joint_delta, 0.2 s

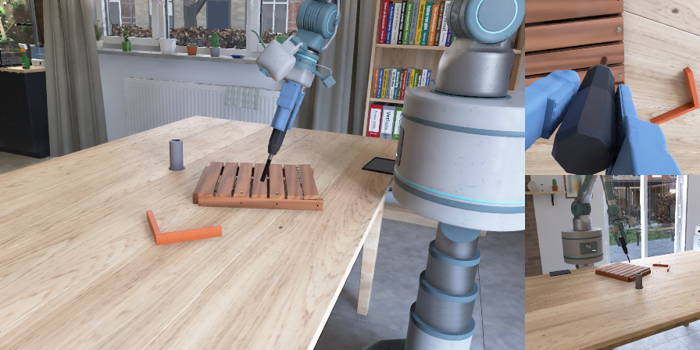R joints -21 29 137 121 10 -101, 424 186 195, 23 23 -94, -5 97 23, 29. Torso joints 285. Base. Camera 65 1122 405, 37 -87 -32, -92 -40 3

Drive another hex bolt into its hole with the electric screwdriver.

R499492498345480665471 B500500500
